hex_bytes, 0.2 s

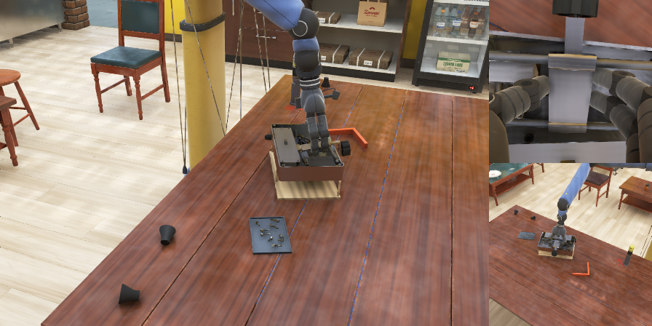R 226 652 1303, 16 98 -13, 7 -14 -99, 43, tips 0 -33 176, 15 32 178, -15 32 178. Base. Camera 757, 0 48 87, 100 -1 0

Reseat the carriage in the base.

8088067B2800800800D188008008008007F27F3800800800800800800
